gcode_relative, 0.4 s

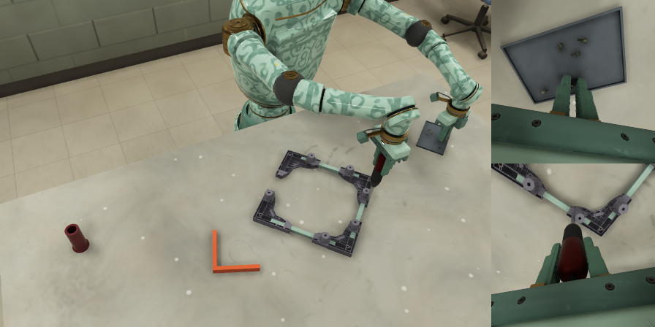R 661 -171 182, 0 1 -100, -95 31 0, 32. L 645 257 21, -1 0 -100, 14 99 0, 9. Base. Camera 1024 -966 1086, -51 42 -75, 63 78 0

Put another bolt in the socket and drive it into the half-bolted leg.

T1 G91 G1 X0.0 Y0.0 Z0.0 A0.0 B0.0 C0.0 S0.0
T2 G91 G1 X0.5 Y0.1 Z-6.7 A0.0 B0.0 C0.5 S9.6
